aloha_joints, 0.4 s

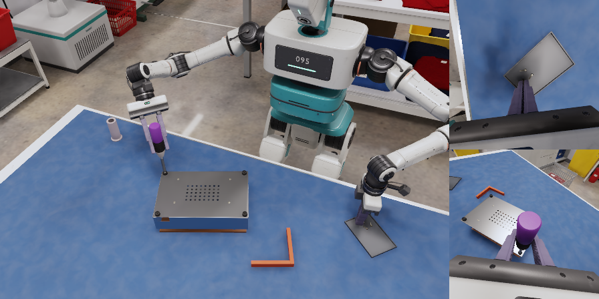R joints 50 55 -24 87 89 -81 -32, 589 -312 229, 46 54 -71, 76 -65 0, 36. L joints 61 69 -76 109 -102 79 147, 408 338 16, 1 -4 -100, 96 29 0, 2. Torso joints 317. Base. Camera 1268 360 1111, -61 -38 -70, -49 87 -5
[1.069, 1.205, -1.321, 1.901, -1.783, 1.378, 2.560, 0.01, 0.878, 0.956, -0.414, 1.518, 1.547, -1.407, -0.564, 0.28, 0.317, 0.000, 0.000, 0.000]

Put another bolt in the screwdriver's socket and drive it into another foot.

[1.067, 1.203, -1.323, 1.897, -1.782, 1.375, 2.558, 0.00, 0.875, 0.953, -0.417, 1.517, 1.542, -1.403, -0.566, 0.00, 0.317, 0.000, 0.000, 0.000]
